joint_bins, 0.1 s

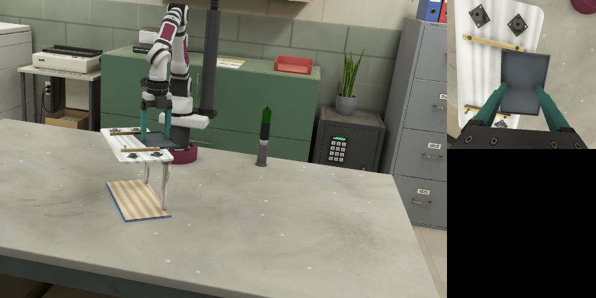R joints -5 22 97 -19 72 -56, 396 38 206, 0 0 -100, -65 76 0, 64. Camera 1778 473 669, -94 -15 -32, -19 98 9

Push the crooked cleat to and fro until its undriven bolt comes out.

128 128 128 128 128 128 187
